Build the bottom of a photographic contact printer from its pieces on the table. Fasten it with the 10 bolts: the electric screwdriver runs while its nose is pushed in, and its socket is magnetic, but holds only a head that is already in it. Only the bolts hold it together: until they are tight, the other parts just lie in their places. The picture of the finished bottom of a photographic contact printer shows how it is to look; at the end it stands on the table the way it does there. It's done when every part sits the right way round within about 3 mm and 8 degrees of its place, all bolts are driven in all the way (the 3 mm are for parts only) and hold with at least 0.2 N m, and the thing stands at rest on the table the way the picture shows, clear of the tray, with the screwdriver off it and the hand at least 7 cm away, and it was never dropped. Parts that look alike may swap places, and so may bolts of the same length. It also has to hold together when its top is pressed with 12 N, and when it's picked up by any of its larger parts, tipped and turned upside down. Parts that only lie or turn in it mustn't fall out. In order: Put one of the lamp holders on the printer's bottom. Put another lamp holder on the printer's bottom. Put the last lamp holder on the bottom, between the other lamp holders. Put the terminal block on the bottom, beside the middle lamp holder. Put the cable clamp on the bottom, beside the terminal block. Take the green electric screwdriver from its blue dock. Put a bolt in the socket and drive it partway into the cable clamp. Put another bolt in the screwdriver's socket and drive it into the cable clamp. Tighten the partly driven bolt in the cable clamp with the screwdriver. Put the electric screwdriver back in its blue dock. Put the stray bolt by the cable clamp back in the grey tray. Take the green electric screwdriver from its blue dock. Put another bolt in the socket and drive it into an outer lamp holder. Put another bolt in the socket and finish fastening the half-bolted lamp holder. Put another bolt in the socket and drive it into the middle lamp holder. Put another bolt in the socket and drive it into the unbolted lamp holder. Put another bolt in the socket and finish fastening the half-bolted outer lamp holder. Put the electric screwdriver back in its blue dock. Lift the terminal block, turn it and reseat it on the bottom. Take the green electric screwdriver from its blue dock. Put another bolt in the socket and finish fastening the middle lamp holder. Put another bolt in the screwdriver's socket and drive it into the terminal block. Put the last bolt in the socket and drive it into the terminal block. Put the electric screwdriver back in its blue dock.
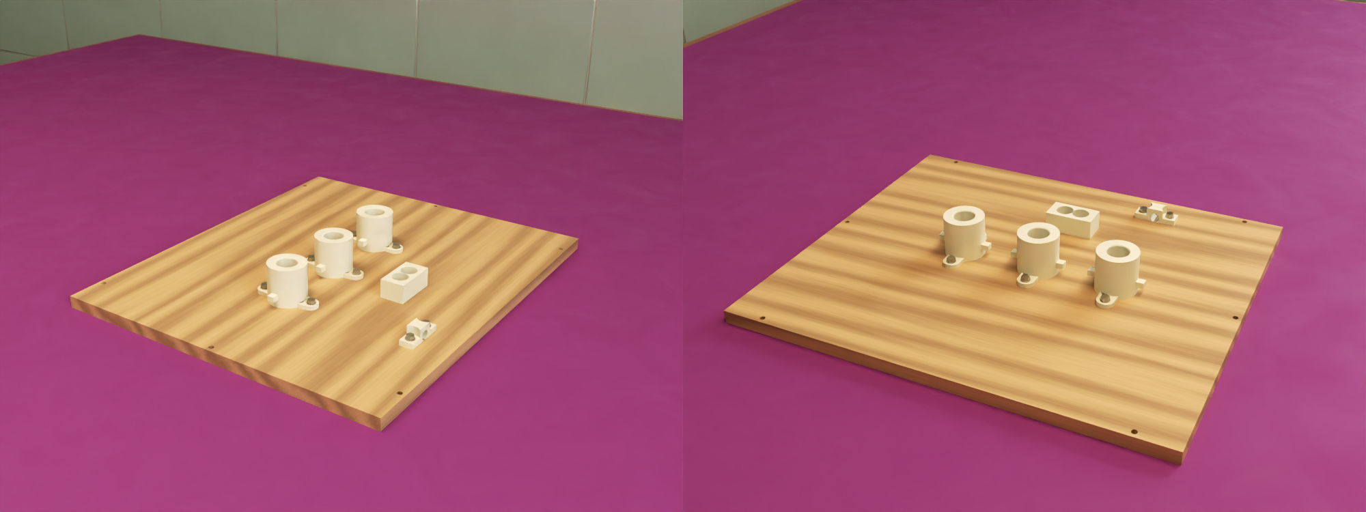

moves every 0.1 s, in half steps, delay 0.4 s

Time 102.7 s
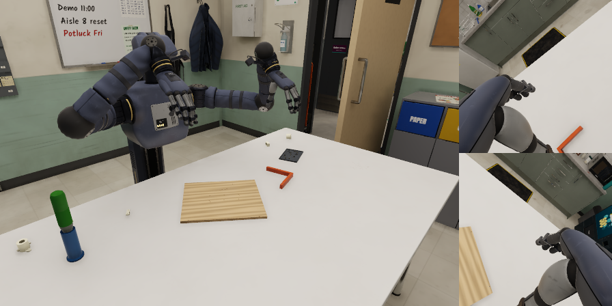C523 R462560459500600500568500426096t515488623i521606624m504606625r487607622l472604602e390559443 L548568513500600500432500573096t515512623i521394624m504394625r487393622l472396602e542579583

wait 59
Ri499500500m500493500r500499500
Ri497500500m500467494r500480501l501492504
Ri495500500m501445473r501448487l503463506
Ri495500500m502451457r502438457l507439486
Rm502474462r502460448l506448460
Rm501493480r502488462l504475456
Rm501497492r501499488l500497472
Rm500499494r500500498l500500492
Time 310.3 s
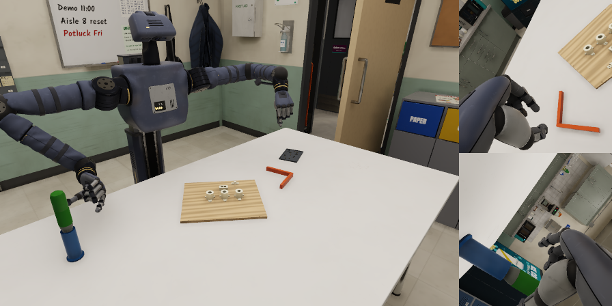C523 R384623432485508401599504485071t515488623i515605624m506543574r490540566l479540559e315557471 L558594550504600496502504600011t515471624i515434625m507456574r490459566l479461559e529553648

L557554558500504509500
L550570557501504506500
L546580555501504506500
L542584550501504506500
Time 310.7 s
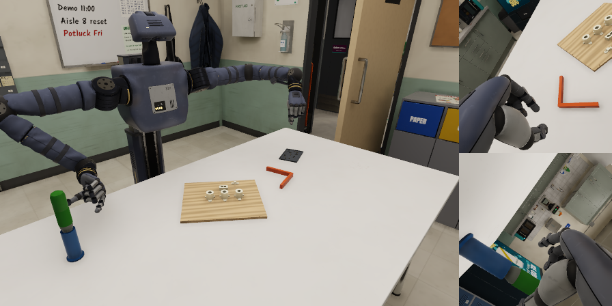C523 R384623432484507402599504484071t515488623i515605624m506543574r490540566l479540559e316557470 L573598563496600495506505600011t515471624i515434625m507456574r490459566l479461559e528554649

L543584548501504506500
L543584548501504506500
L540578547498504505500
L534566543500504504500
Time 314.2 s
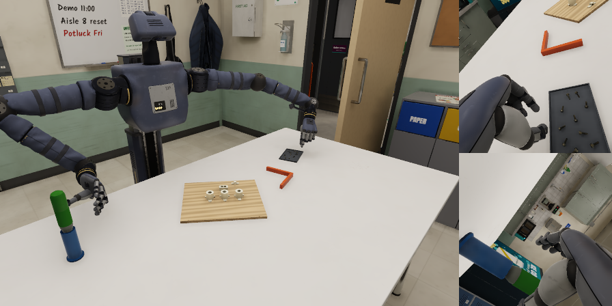C523 R383624430484507402599505484096t515488623i521606624m504606625r487607622l472602603e316557470 L595637590483598495512507599011t515471624i515434625m507456574r490459566l479461559e538564629

R490500433
R490498442
R490498451
R491500462
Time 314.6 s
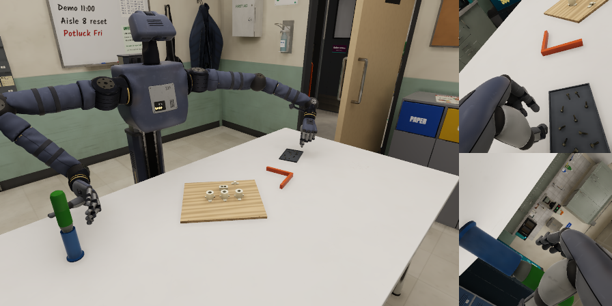C523 R382624418483507402599505484096t515488623i521606624m504606625r487607621l472602603e315556471 L595637590483598495512507599011t515471624i515434625m507456574r490459566l479461559e538564629

R495502473
R498500483
R499500489
hold
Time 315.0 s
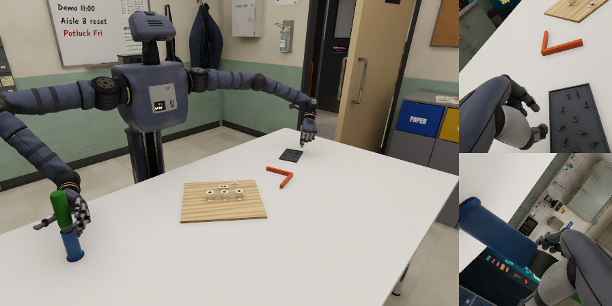C523 R380624406483507402599504484096t515488623i521606624m504606625r487607621l472602603e315555471 L595637590483598495512507599011t515471624i515434625m507456574r490459566l479461559e538564629

hold
R500498500
hold
R500500500
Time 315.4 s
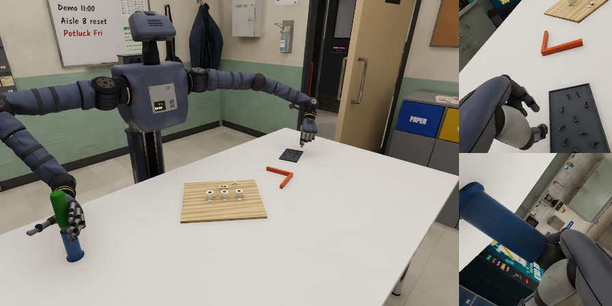C523 R379624401483507402599504484096t515488623i521606624m504606625r487607621l472602603e315556471 L595637590483598495512507599011t515471624i515434625m507456574r490459566l479461559e538564629

Ri500499500
Rt503509503i500482503m500492500r500498500
Rt510527504i500449492m500464494r500480501l500495502
Rt515558493i499436464m501437465r502439481l503461504
Rt515563480i499460439m501447444r503434450l506437482
Rt509542480i500490451m501475453r500461442l506446451
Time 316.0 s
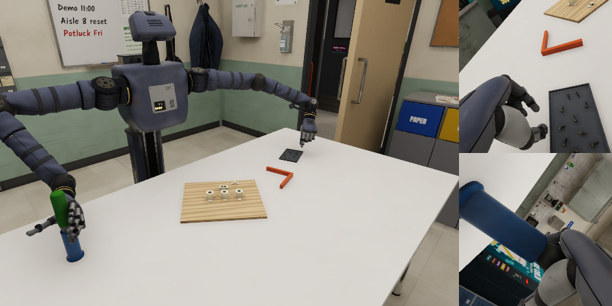C523 R379624401484507402599504484096t515488623i521605624m504606625r487607621l472602603e315556471 L595637590483598495512507599011t515471624i515434625m507456574r490459566l479461559e538564629

Rm500497475r500491461l500478450
Rt500507493i500505488m500501484r500500485l500501469
Rt499509493i500506487m500503484r501502485l500506478
Rt500504496i500507486m500504483r501503484l500508476
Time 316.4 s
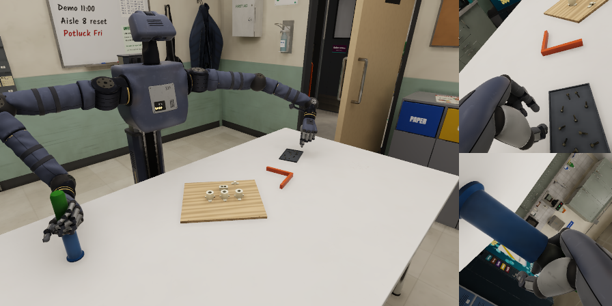C523 R379624401484507402599504484000t531542619i520538588m505543591r489545600l478559606e315556471 L595637590483598495512507599011t515471624i515434625m507456574r490459566l479461559e538564629

Rt501505497i500508486m500505483r501505482l501507477
Rt500502499i500510485m500506482r501506481l501509475
Rt500503498i500510484m500507481r500510481
Rm500508482r500510478
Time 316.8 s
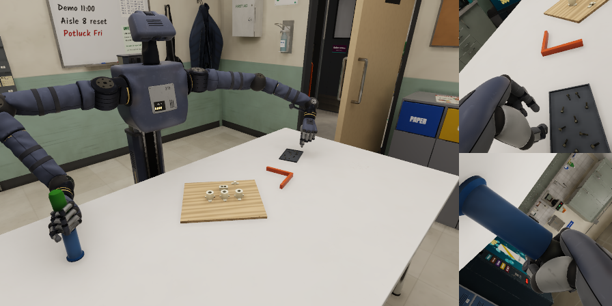C523 R378624400483506402599504484000t534559606i520536575m505537577r490534574l477533573e315556471 L595637589483598495512507599011t515471624i515434625m507456574r490459566l479461559e538564629

Rm500509482l501510475
Rm500509481r500510480
Ri500510484r500510478l501510474 Lt500502501i500497501
Rm500509480l502508475 Lt500512502i499486502
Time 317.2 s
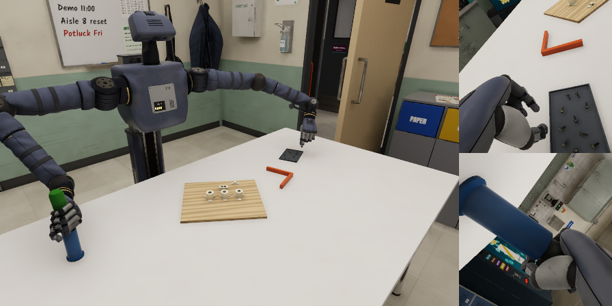C523 R378624400484506402599504484000t535559605i520535574m505536575r491533573l478532572e315556471 L595637589483598495512507599011t515471624i515434625m507456574r490459566l479461559e538564629

Rm500509480 Lt500527502i500472501
Rm500509480r500512478l502509474 Lt500534499i500467498
Rm500509479 Lt500528496i501476496
Rm500509479 Li501488497
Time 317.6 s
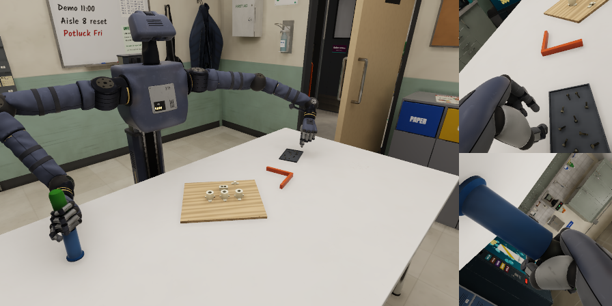C523 R378624400484506402599505484000t535559605i520534574m506536575r491531571l478531571e315556471 L595637589483598495512507599012t515472624i515434626m507456574r490459566l479461559e538564629

Rr499512478
Rt499504498m500509478
Rr499512478
Rm499509478
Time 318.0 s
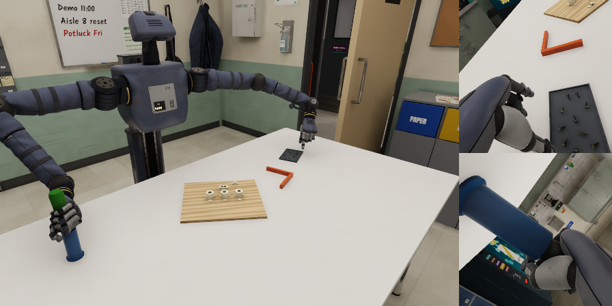C523 R378624400484506402599505484000t535559605i520534573m506535574r491530570l479531571e315556471 L595637589483598495512507599063t515506625i515399625m507456574r490459566l479461559e538564629

Rl502509474
Rr500513478
hold
hold
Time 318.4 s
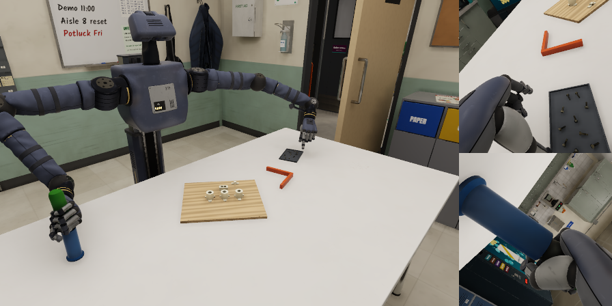C523 R378624400484506402599505484000t536559605i520533573m506534574r491529570l479530570e315556471 L595637589483598495512507599072t515512623i515394624m507456574r490459566l479461559e538564629

Ri500512485m499510478
Rt499505498
Rt498506497
Rt498507497
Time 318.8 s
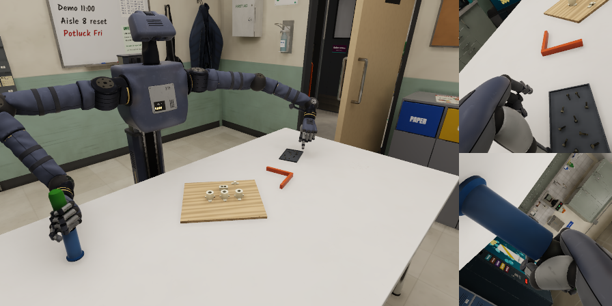C523 R378624400484506402599505484000t536559605i520533573m505533573r491528569l479529570e315556471 L595637589483598495512507599072t515512623i515394624m507456574r490459566l479461559e538564629

Rt498507496
Rt498508496
Rt498509495l501510475
Rt498509495r499514479
Rt498510494
Rt498511494
Rt498511494i500512485l500510475
Rt497511493
Rt497512492
Rt497513492
Rt498513492i501511485
Rt498513491
R507500510r499514480
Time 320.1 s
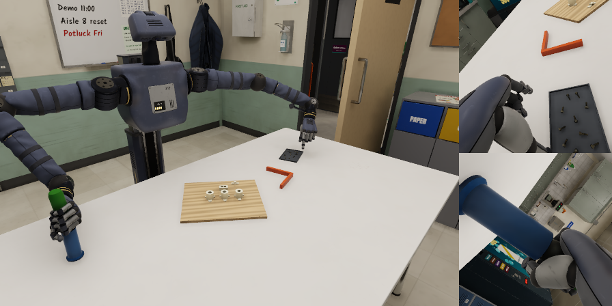C523 R378624400484506402599505484000t535563603i519534573m505533573r491528569l479529569e315556471 L595637589483598495512507599072t515512623i515394624m507456574r490459566l479461559e538564629

Rm500511479l500510475
hold
R505500509500500496500t497511492
hold
hold
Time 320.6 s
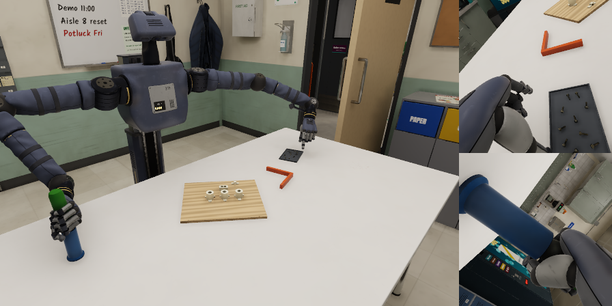C523 R378624400484506402599506484000t535565602i519535573m505533573r491528569l479529569e315556471 L595637589483598495512507599072t515512623i515394624m507456574r490459566l479461559e538564629

Rt497511492
Rm499511480r498514482
hold
Ri502510484
hold
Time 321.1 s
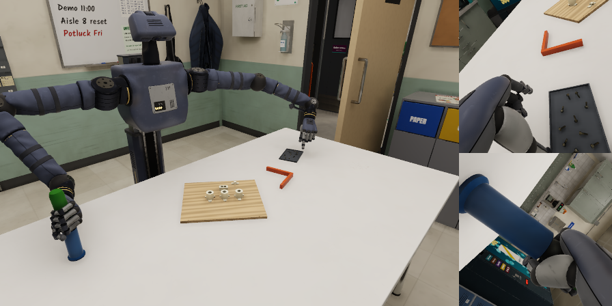C523 R379624400484507402599506484000t535565601i519535573m506533573r492528568l479528569e315556471 L595637589483598495512507599072t515512623i515394624m507456574r490459566l479461559e538564629

Rt496511493r499515482
hold
Rr499515483
Rr498515483
Rt498505497m499511480
Rt499501499
Rt499501500
Rt499502499i501510484
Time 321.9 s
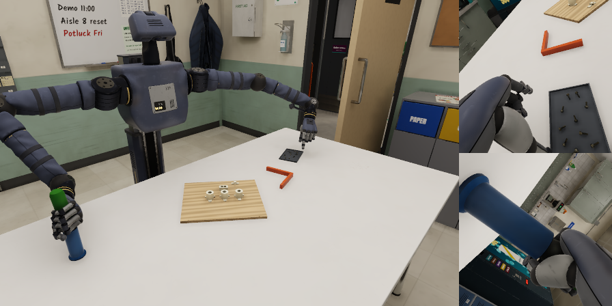C523 R379624401483507402599506484000t535565602i519535573m506533573r492528568l479528569e315556471 L595637589483598495512507599072t515512623i515394624m507456574r490459566l479461559e538564629

Rr498515484
hold
Rt498503499
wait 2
Rm499511481
Ri501510484 Lt501498501i500501500
R499496503 L498496501500496500500t501485502i500509502e495502512
R497490504r499515484 L497488504500488500500t501483499i500512501
R498478505 L495476507500478500500t500486496i500515496
R498466505r498515485 L490462507500466500500t500491491i500512492
